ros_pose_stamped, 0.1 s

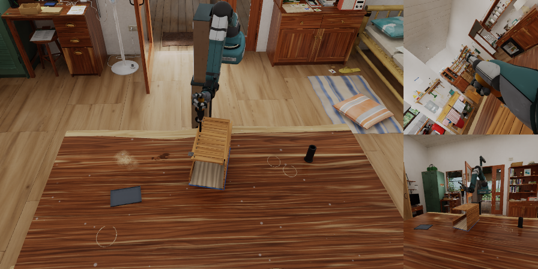R 20 -688 410, 51 -85 9, -86 -51 5, 0, tips 69 93 79, 21 37 74, 5 32 66. Base. Camera 158 -1765 1282, -11 72 -69, 99 15 1
pose: {position: {x: 0.0203, y: -0.6880, z: 0.4097}, orientation: {x: 0.594, y: -0.318, z: 0.635, w: 0.378}}
gripper: {position: 0.0000}
thumb: {thumb_x: 0.0693, thumb_y: 0.0927, thumb_z: 0.0790}
index: {index_x: 0.0213, index_y: 0.0366, index_z: 0.0743}
middle: {middle_x: 0.0049, middle_y: 0.0318, middle_z: 0.0663}
base: {forward: 0.0000, left: 0.0000, turn_left: 0.000}

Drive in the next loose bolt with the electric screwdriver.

pose: {position: {x: 0.0193, y: -0.7041, z: 0.4096}, orientation: {x: 0.595, y: -0.319, z: 0.634, w: 0.377}}
thumb: {thumb_x: 0.0641, thumb_y: 0.0956, thumb_z: 0.0795}
index: {index_x: 0.0224, index_y: 0.0374, index_z: 0.0670}
middle: {middle_x: 0.0047, middle_y: 0.0355, middle_z: 0.0585}
